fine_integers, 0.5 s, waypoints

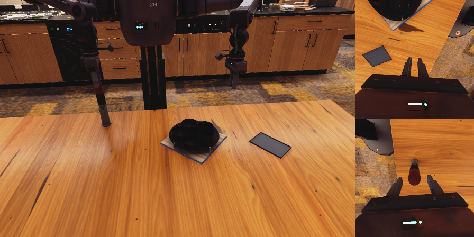R 408 -232 992, 0 0 -100, 99 12 1, 66. L 440 377 958, 0 0 -100, -98 -19 0, 16. Base. Camera 1382 53 1420, -83 6 -55, 8 100 -1
40769,-23158,99172,20824,23512,94,6649,43967,37692,95828,24237,-19984,101,1555,0,0,0

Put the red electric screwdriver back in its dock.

40769,-23158,102572,20843,23533,11,6649,44029,37671,95919,24235,-19984,104,1555,-42,-65,-3
